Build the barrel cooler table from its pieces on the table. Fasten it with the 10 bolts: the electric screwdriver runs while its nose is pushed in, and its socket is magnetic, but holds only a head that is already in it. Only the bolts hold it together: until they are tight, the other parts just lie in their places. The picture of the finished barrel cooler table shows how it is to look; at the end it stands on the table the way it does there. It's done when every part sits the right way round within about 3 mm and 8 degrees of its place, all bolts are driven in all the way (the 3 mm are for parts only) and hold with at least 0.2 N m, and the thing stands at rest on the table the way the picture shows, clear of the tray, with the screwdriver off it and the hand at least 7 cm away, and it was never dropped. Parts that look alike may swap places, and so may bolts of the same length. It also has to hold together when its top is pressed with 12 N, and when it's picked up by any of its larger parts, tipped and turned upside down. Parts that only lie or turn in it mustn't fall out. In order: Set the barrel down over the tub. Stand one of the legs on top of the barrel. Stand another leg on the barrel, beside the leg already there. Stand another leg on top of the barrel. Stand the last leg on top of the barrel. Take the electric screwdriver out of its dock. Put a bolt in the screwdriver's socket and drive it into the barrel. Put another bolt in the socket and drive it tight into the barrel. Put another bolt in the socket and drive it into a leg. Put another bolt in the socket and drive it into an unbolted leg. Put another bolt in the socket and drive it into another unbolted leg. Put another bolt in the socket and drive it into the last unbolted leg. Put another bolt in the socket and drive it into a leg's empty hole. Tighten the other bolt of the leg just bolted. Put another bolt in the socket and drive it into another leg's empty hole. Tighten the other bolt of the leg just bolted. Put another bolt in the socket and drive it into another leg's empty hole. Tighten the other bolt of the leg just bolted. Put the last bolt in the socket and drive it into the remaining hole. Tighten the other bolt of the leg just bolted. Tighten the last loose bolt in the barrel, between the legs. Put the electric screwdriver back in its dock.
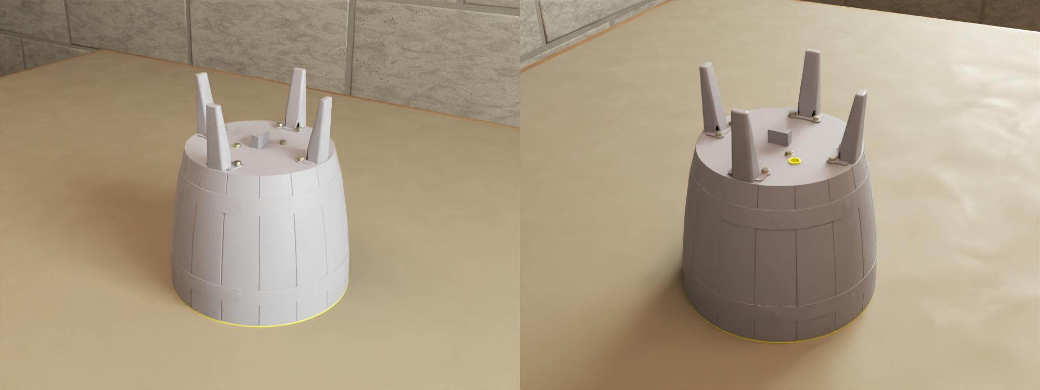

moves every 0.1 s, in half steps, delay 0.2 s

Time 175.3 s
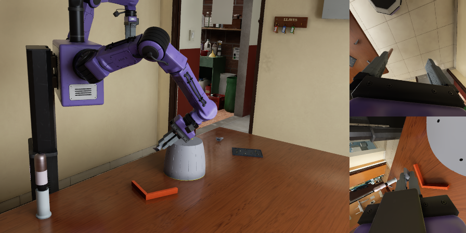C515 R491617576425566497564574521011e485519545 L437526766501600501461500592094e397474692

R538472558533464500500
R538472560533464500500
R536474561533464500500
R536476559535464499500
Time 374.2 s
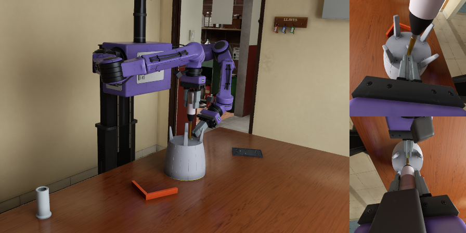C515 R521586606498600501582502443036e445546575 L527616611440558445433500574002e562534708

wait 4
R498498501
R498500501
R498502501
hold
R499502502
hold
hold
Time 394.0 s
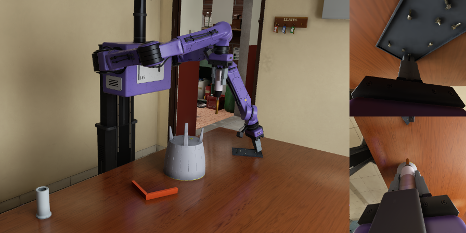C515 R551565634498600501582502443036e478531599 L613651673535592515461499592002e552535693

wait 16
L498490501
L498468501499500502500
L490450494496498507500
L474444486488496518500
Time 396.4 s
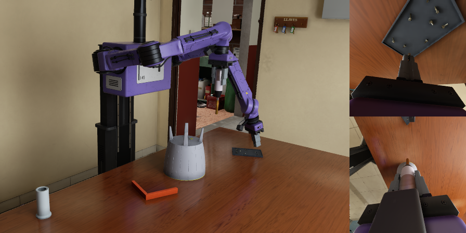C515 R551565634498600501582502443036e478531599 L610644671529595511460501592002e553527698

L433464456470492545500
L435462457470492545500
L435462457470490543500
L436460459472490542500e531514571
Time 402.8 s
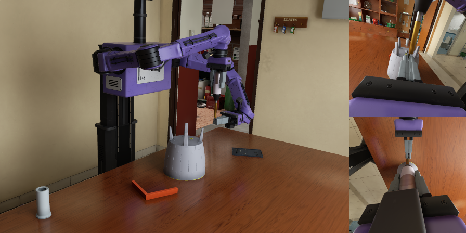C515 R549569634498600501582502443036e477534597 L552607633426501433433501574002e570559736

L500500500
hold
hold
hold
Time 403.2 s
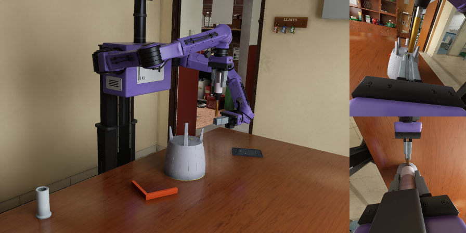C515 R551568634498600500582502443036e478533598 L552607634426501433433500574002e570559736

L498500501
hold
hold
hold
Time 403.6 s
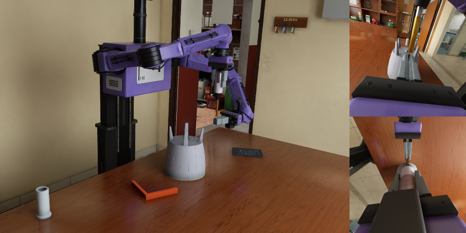C515 R551568634498600500582502443036e478533598 L551607633426501433433500574002e570559736

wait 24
R498498499
R495502495
R492504494
R494504493
R497504497
hold
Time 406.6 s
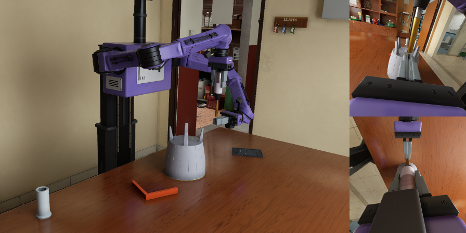C515 R550568634498600500582502443036e478533598 L551607634426501433433500574002e570559736

R499502502
R499502502
hold
R498502501
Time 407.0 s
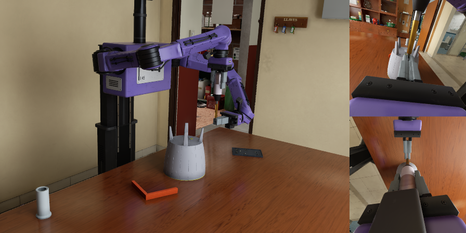C515 R550569633498600501582502443036e477534597 L551607633426501433433500574002e570559736

R498502501
R498506501
R500508500 L500498500
R500510500
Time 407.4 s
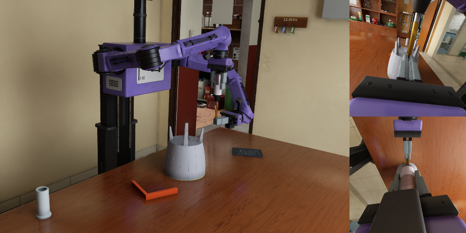C515 R550570633499600501582502443036e477534597 L551607633426501433433500574002e570559736

R500512500
hold
hold
hold
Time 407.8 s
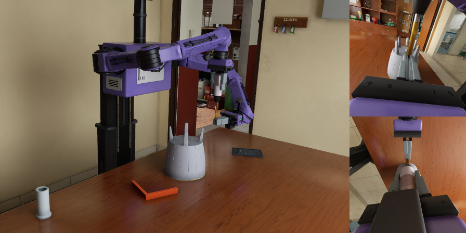C515 R550571633498600501582502443036e477535597 L552608634426502433433500574002e570559736

hold
R499498502
R499496502
R499494502
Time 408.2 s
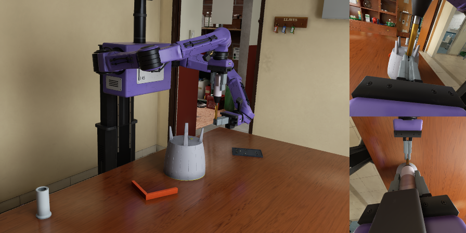C515 R550571633498600500582502443035e477535597 L552608634426502433433500574003e570559736

R499494502
hold
hold
hold
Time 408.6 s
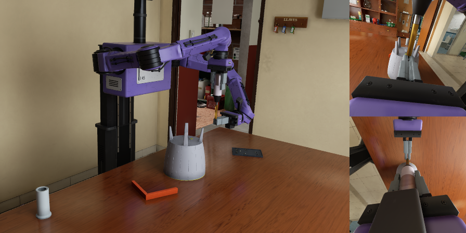C515 R550570633499600500582501443035e478534597 L552607633426501433433501574003e570559736

hold
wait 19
L498500501500500500515
L498500501500500500509
hold
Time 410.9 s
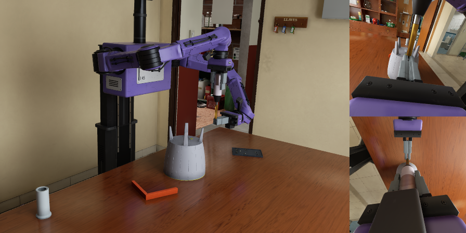C515 R550570634498600500582502443035e478534597 L552607633426501433433500574017e570559736

R499482498 L500504500
R497464497 L499508498
R483456484 L497512495501500498500
R464462466 L492510492505500495500e499502496
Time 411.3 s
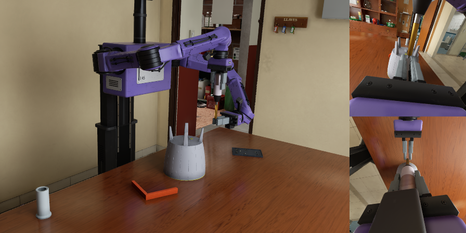C515 R550570633498600501582502443035e478534597 L552608633426501433433500574011e570559736

R442478445 L479508483511500487500
R423492427 L468504473520500480500
R412502415 L457502464524500473500
R405506411 L453502461529500470497
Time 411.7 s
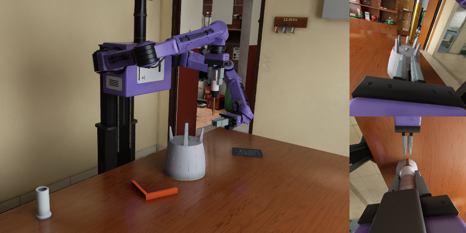C515 R545564628499600500582501443035e473531594 L550609632426506433433501574011e570559735

R405508411 L452502459530500465500
R403510414 L454500460532500465500
R406508417 L456500460532500465497
R408506418 L459498461530500465500
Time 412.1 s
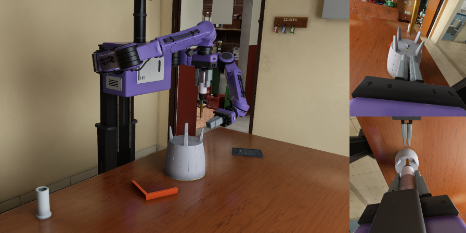C515 R530566614499600501582501443035e459533582 L543609625429528436433500574007e570550731

R422516431 L459502461527500468506
R441528447 L462506464522500474500
R463546468 L462512464518500481500
R480558487 L462518466
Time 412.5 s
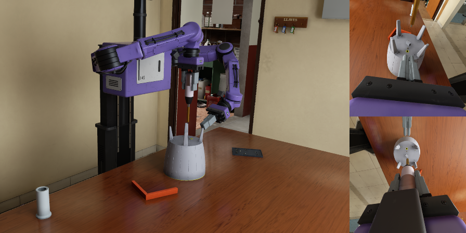C515 R516568602499600501582501443035e442535575 L536609619436550442433500575002e568536722

R493560498 L463524468
R497556503 L467526469501498498500
R499540502 L474524478
R499526502 L482522486
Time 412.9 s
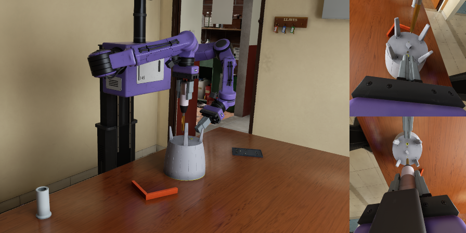C515 R513577599498600501582502443035e436539573 L530612614439558446433500575002e564532712

R501514502 L490514494
R501508502
R501506502
R498504501
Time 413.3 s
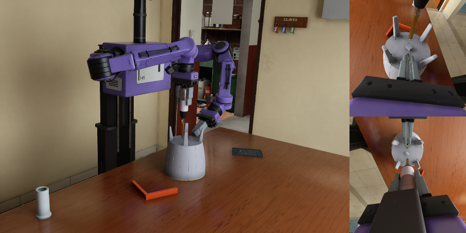C515 R513582599498600501582502443035e435543572 L527615611440558445433500574002e562535709

R498502501
R498500501
hold
hold
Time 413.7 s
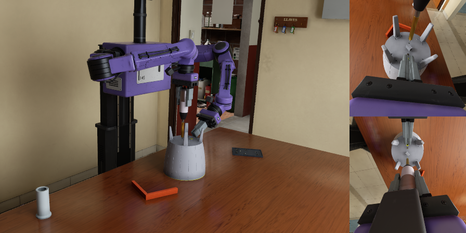C515 R513583599498600501582502443035e435543572 L527615611440558445433500574002e562535709

hold
hold
L500500500
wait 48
R498500501
R498504501
hold
R500504500
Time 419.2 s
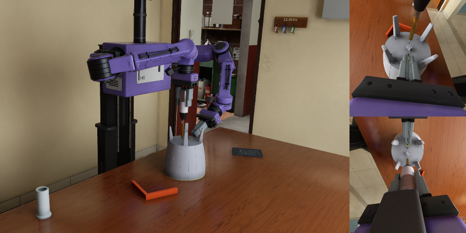C515 R513583599498600501582502443035e435543572 L527616611440558445433500574002e562535709

R500502500
R499502502
R499502502
hold
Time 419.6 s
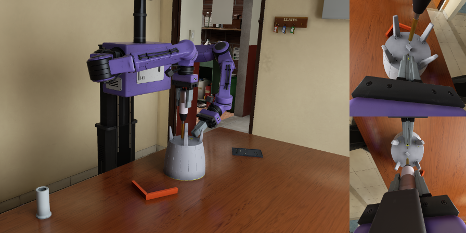C515 R513584599498600501582502443035e435544572 L527616611440558445433500574002e562535709

R500500500
R500500500
hold
hold
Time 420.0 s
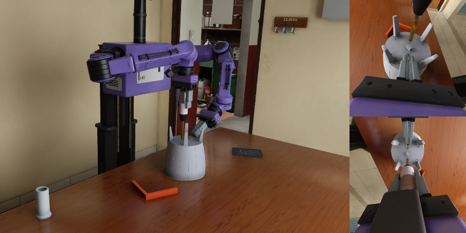C515 R512585599498600501582502443035e435544572 L527616611440558445433500574002e562535709

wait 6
R498498501
R498500501
R498502501
R501502502
hold
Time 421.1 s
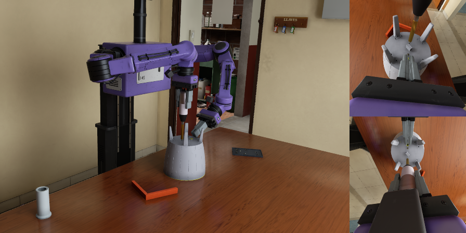C515 R512585599498600501582502443035e435544572 L527616611440558445433500574002e562535709

R500500500
R500502500
hold
hold
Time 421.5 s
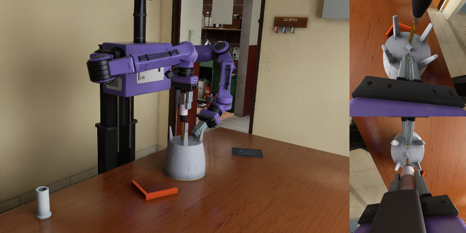C515 R512586599498600501582502443035e435544572 L527616611440558445433500574002e562535709

R498498501
hold
hold
hold
R500498500
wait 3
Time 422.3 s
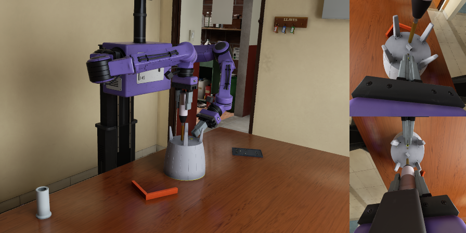C515 R512586599499600501582502443035e434545572 L527616611440558445433500574002e562535709

R498498501
R498500501
R499502502
hold
R499502502
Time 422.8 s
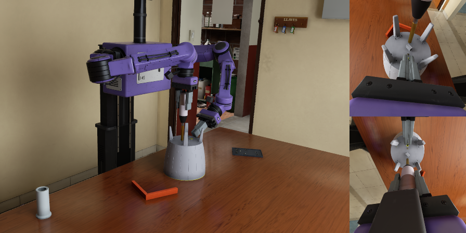C515 R512586599499600501582502443035e434545572 L527616611440558445433500574002e562535709

hold
R498504501
hold
R498504501
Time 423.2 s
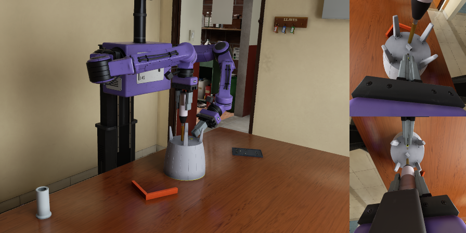C515 R512587599499600500582501443035e434545572 L527616611440558445433500574002e562535709

R497502503
R495502503
R495502503
R495502503
R495502505
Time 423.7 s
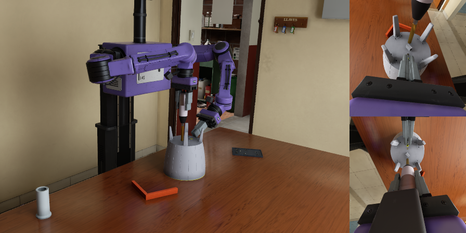C515 R512587599499600500582501443035e434545572 L527616611440558445433500574002e562535709

R497502503
R498502501
R502502499
R501502498
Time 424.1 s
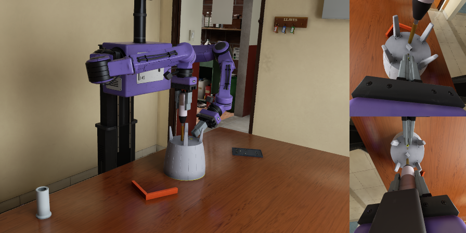C515 R512587600500600499582500443035e434545572 L527616611440558445433500574002e562535709

hold
hold
R500502500
hold
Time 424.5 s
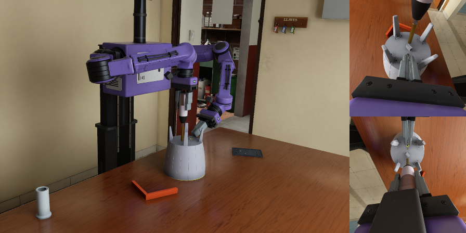C515 R512587599499600500582501443035e434545572 L527616611440558445433500574002e562535709

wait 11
R500504500
R500506500
R500508500
hold
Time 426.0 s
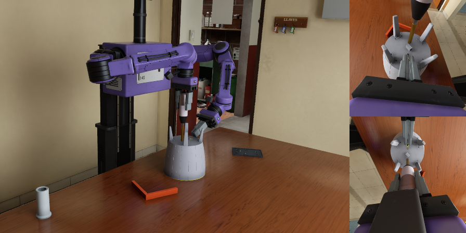C515 R512587599499600500582501443035e434545572 L527616611440558445433500574002e562535709

hold
R500506500
hold
hold
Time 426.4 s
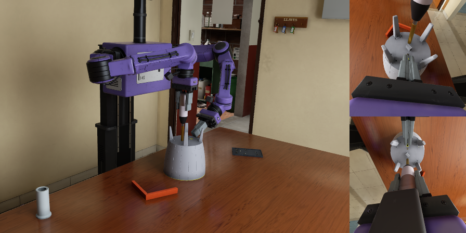C515 R512587599499600500582501443035e435545572 L527615611440558445433500574002e562535709

R500506500
hold
R500508500
hold
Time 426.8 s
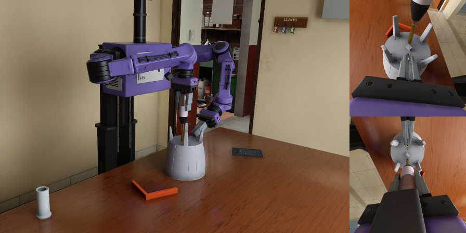C515 R512587599499600500582501443035e435545572 L527615611440558445433500574002e562535709

hold
hold
hold
R500508500
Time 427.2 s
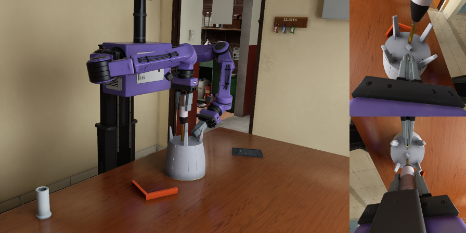C515 R513587599499600500582501443035e435545572 L527615611440558445433500574002e562535709

hold
hold
hold
hold
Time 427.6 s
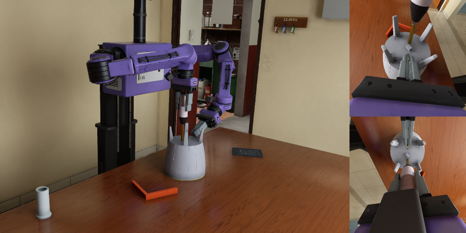C515 R513588599499600500582501443035e435545572 L527615611440558445433500574002e562535709

hold
hold
hold
hold
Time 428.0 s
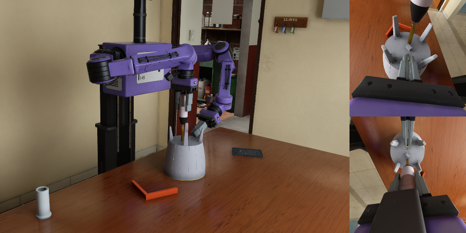C515 R513588599499600500582501443035e435545572 L527615611440558445433500574002e562535709

R500508500
hold
hold
hold
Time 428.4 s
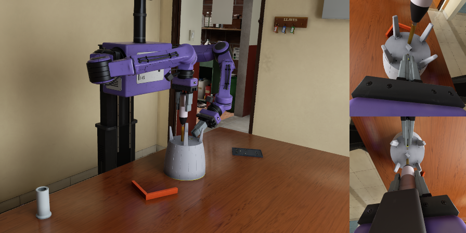C515 R513588599499600500582501443035e435545572 L527615611440558445433500574002e562535709

hold
hold
hold
hold
